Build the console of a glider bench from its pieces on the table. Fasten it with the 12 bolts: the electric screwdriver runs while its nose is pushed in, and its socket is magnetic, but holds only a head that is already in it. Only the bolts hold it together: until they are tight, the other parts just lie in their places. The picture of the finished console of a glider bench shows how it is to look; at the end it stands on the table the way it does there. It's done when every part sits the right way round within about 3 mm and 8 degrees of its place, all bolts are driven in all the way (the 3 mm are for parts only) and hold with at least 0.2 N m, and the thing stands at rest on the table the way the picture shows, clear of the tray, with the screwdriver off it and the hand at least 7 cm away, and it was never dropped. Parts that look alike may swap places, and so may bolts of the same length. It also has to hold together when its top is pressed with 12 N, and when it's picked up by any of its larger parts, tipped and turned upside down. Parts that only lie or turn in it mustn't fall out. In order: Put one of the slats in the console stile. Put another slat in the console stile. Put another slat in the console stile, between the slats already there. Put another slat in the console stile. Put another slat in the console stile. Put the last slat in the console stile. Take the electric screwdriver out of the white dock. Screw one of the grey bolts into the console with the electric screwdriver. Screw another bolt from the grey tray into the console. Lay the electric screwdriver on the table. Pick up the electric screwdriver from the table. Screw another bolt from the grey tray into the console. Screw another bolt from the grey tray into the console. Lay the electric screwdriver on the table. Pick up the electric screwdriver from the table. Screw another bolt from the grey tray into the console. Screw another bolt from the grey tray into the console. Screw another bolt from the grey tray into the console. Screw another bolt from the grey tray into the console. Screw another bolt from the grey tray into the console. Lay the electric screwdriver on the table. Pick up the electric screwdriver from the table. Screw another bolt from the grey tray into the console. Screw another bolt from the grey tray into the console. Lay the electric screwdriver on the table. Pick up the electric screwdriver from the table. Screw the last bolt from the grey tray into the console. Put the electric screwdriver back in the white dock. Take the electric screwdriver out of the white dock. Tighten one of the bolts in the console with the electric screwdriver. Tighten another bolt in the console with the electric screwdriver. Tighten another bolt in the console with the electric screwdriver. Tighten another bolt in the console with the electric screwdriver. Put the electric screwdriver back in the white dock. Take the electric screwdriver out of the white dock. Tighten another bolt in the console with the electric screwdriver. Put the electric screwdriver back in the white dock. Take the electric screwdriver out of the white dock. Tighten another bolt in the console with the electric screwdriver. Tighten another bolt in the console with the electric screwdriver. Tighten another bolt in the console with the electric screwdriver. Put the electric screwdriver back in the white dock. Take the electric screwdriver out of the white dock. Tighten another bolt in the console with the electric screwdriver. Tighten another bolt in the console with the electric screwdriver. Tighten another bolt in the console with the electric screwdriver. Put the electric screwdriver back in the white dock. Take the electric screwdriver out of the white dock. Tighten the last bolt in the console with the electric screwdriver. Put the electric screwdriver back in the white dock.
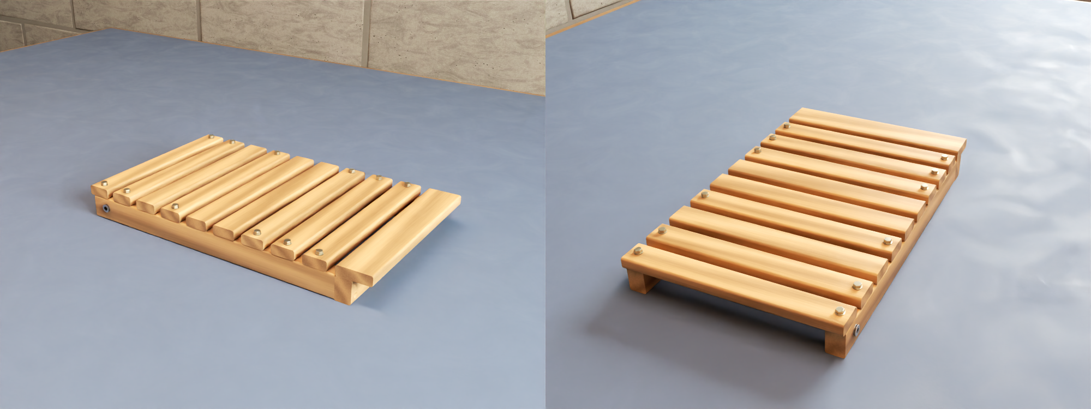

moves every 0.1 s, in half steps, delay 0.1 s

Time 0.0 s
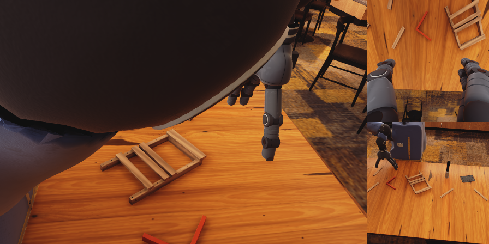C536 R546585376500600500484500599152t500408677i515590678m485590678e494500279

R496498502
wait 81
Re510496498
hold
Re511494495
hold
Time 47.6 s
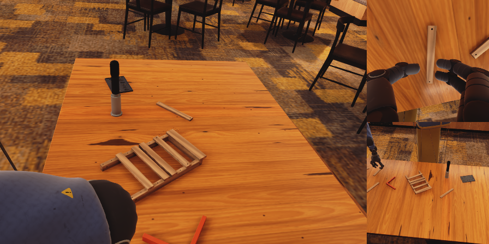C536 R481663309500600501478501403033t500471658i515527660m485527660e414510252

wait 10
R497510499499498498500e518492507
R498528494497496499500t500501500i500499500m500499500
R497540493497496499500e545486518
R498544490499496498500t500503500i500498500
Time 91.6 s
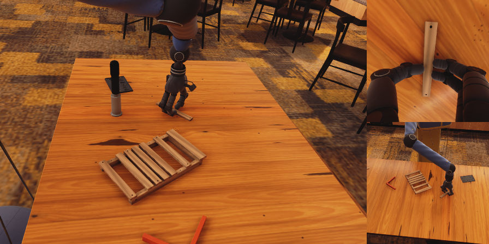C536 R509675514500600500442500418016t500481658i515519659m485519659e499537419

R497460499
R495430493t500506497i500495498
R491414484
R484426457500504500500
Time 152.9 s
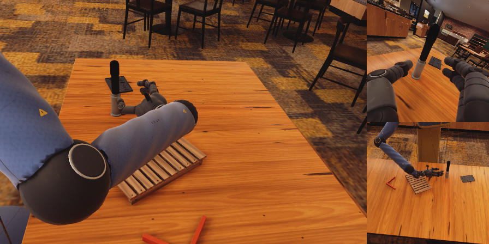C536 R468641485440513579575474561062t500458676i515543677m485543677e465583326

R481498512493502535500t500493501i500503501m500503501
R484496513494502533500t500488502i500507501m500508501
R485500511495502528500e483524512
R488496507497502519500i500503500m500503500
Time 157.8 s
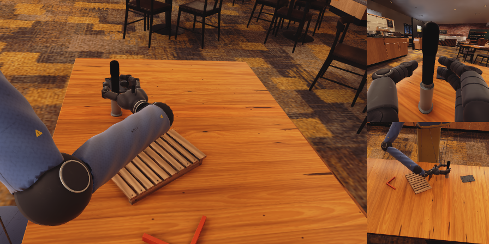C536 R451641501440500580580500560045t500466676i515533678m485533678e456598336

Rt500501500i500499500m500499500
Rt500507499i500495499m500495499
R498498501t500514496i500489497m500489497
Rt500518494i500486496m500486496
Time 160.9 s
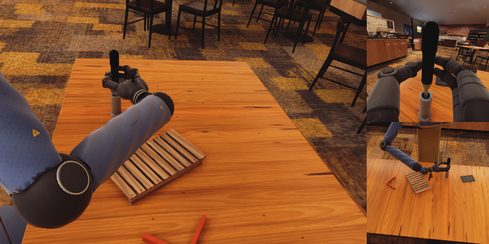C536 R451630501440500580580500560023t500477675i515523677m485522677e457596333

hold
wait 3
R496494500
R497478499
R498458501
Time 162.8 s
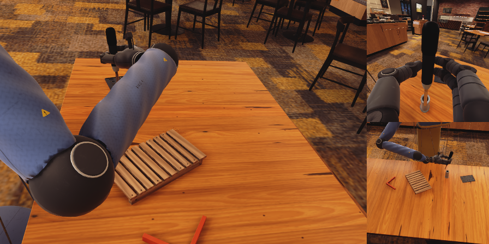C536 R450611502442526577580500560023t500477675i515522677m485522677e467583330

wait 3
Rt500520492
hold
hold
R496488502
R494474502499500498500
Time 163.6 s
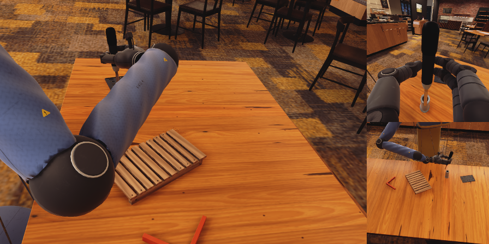C536 R450611502442526577580500560023t500477675i515522677m485522677e467583330

R491484508498496490500
R481516517497492482500
R473534524494490476500
R471526528493488473500
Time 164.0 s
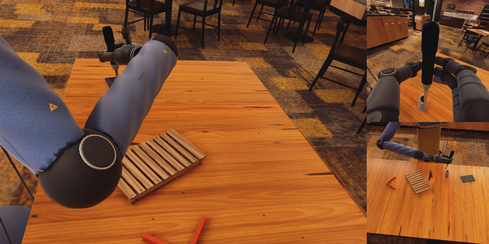C536 R448612504442532574577494563023t500477675i515522677m485522677e469581333

R469514529493486473500
R467510529493484473500
R469510529493484473500
R471508528493484473500
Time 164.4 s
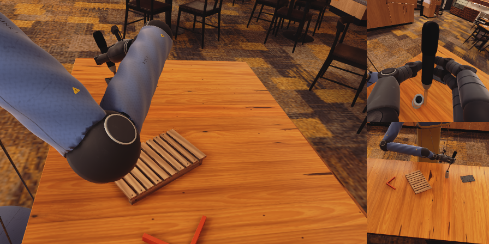C536 R441617511442549565566481573023t500477675i515522677m485522677e477580348

R471510528491482473500
R471512528492480475500
R471512528492480477500e531478574
R471512528492480477500
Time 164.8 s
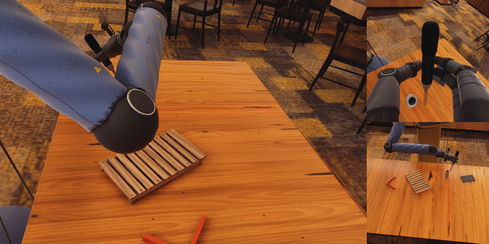C536 R436620516444562555553475581023t500477675i515522677m485522677e481577359

R471512528491478478500
R469514529491478478500
R469514530491478478500
R469512530491476480500
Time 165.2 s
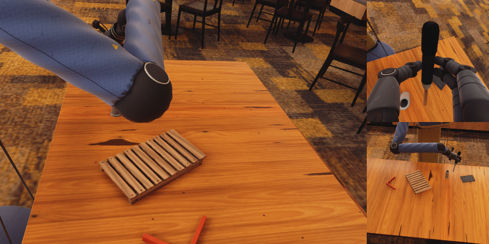C536 R429625523448575541532473591023t500477675i515522677m485522677e488572382

R469510529490476482500e518462592
R469512529490476482500e523442595
R471510530490474482500e523428599
R471508530489474485500e518424603
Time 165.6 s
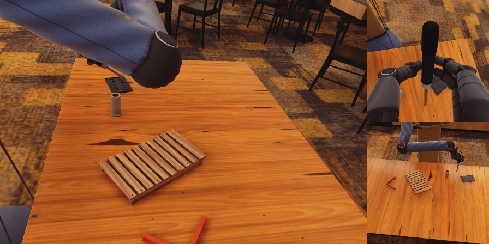C536 R423629529452584526510476597023t500477675i515522677m485522677e492561404

R469506529489474485500e512422604
R471504528489474485500e506420606
R471502530490474487500e498418607
R469502530489474489500e490418609
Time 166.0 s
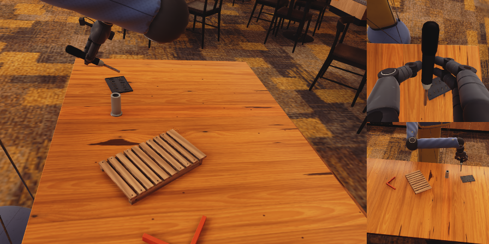C536 R417631535457590510489484598023t500477675i515522677m485522677e493544427

R469502530489474489500e480418611
R471504528487472490500e470422613
R471518528488474492500i500486496e462428610
R474544526489476494500e452448603
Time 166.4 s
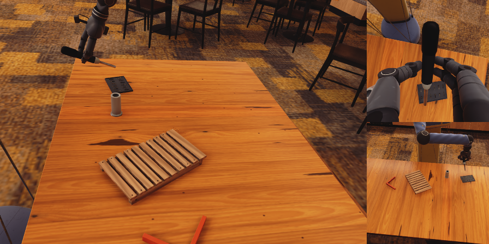C536 R410635541462592493468494595023t500477675i515522677m485522677e486527452

R481566521491480495500e451486584
R486578517495488498500i500485495
R491570508497492497500
R494548502
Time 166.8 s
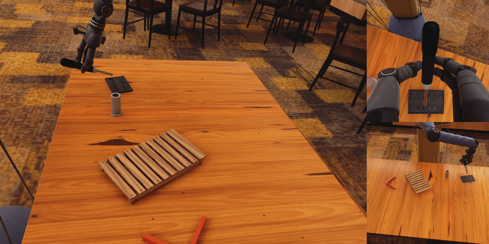C536 R408649544465592484458499591023t500477675i515523677m485522677e479527464

R494524502501498497500
R496508500
hold
hold
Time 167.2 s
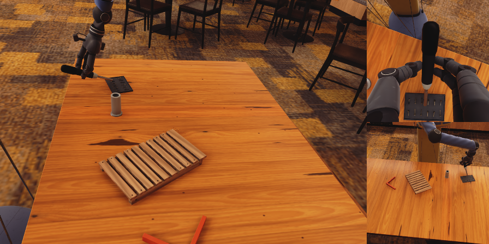C536 R407655545466593484457500590023t500477675i515523677m485522677e475532467

hold
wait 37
R499494498
R505486491503500503500e510492487
R513482484506502504500
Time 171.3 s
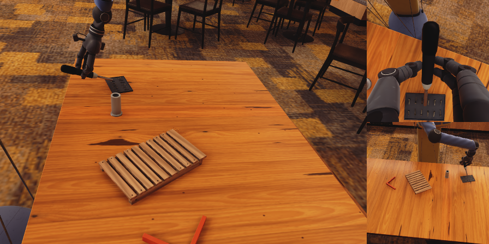C536 R407653544466593485457499590023t500477675i515523677m485522677e477531465

R523494468511506506500
R530508453514506507500
R535508450515506509500
R532510458515506509500e543518412
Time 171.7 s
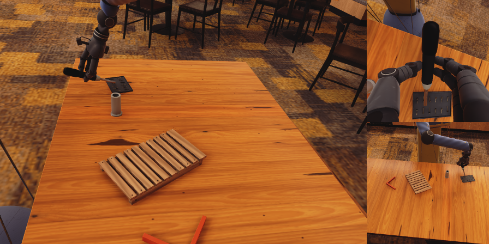C536 R414654535461592495461488591023t500477675i515523677m485522677e487534448

R520516476
R509516496
R502508506
hold
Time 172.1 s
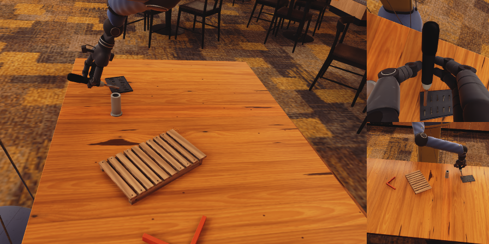C536 R417658533458591499462484591023t500477675i515523677m485522677e489536441

hold
hold
hold
hold
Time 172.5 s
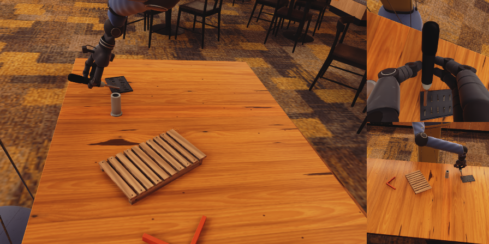C536 R418658532458591499462484591023t500477675i515523677m485522677e489536441

R496496502
hold
hold
hold
hold
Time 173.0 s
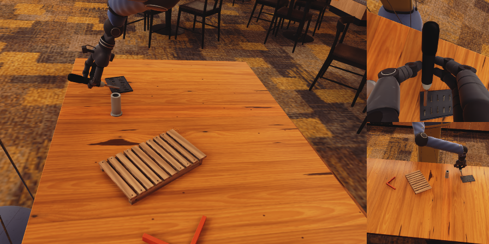C536 R417658533458591499462484591023t500477675i515522677m485522677e489536441

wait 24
Rm500484494
hold
hold
hold
hold
R507498506502500499500
R518502512
R523506512
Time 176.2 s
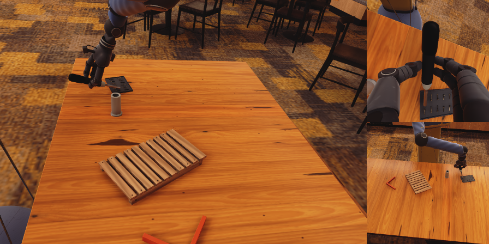C536 R419658533459591499462483591023t500477675i515522677m485522677e489536441

R517506510
R509502505
R501498502
hold
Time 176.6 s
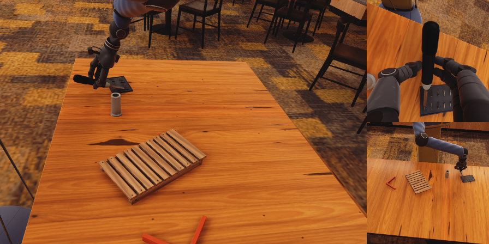C536 R422660535458591499462483591023t500477675i515522677m485522677e489536442

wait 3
R501496502
R506496504
R509498507
R512498508
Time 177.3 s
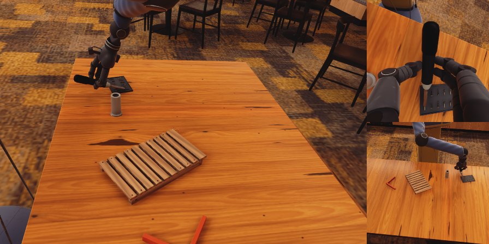C536 R423660535459591499462483591023t500477675i515522677m485522677e489536442

R509500507
R506500504
R501502502
R501500502
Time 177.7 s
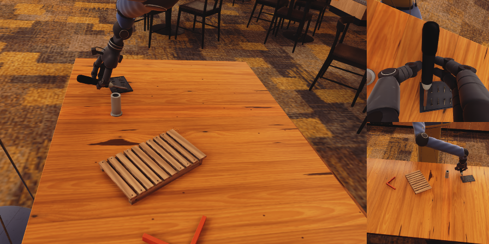C536 R425661537459591499462483591023t500477675i515522677m485522677e489536443

hold
R500496500
hold
hold
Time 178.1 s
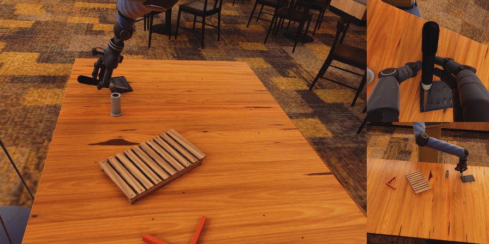C536 R426661537459591499462483591023t500477675i515522677m485522677e489537443

hold
hold
hold
hold
R501496502
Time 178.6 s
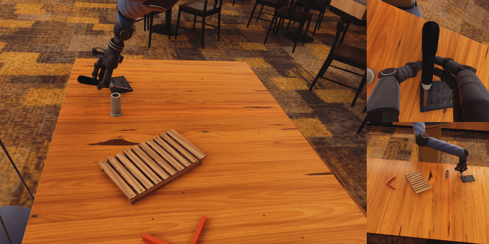C536 R426661537459591500462483591023t500477675i515522677m485522677e489537443

hold
hold
hold
hold
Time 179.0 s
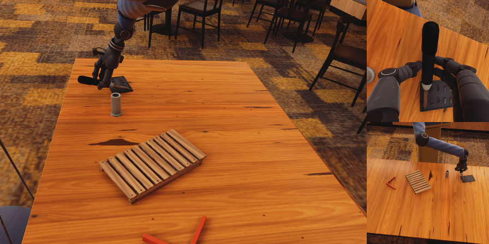C536 R426661537459591500462483591023t500477675i515522677m485522677e489536443

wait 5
R501496502
hold
Rm500485495
hold
hold
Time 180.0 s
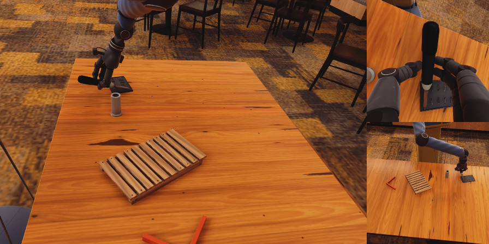C536 R426661537459591499462483591023t500477675i515522677m485522677e489536443

hold
R496496500
R492496497
R483494492503502501500
R472490486508504503500e514510466
R470488485511506506500
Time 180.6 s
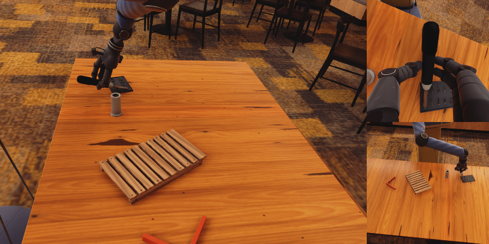C536 R425661536458591500463483591023t500477675i515522677m485522677e489537441

R477488488512506508500i500485494
R489492494511504506500
R495496498
hold
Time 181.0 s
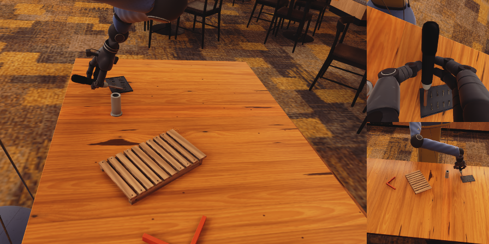C536 R420659534455589510467474591023t500477675i515522677m485522677e492540431

hold
hold
hold
hold
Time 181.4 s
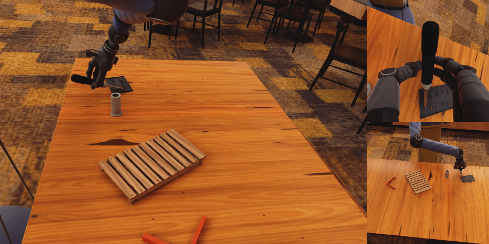C536 R420659534455588510467473591023t500477675i515522677m485522677e493541431

Ri500486495
hold
hold
hold
hold
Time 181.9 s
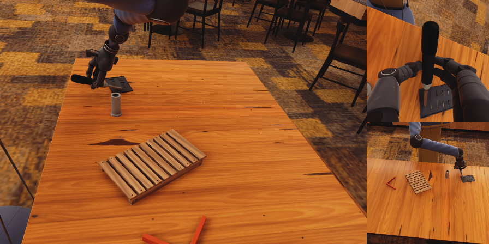C536 R420659534455588510468473591023t500477675i515522677m485522677e493541431

hold
hold
hold
hold
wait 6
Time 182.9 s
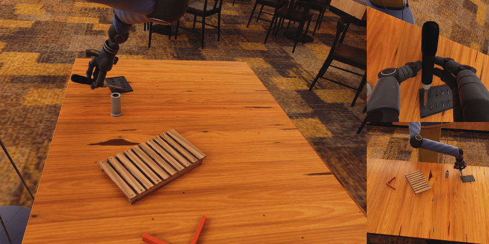C536 R420659534455588510468473591023t500477675i515522677m485522677e493541431

hold
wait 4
R498494501
R498478501
R500456500
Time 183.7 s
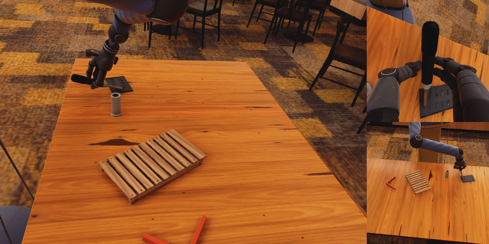C536 R420659534455588510468473591023t500477675i515522677m485522677e493541431

R504428494500504500500e517460484
R510406487501506502500
R517396480502508506500
R522398475503510507500e528458434
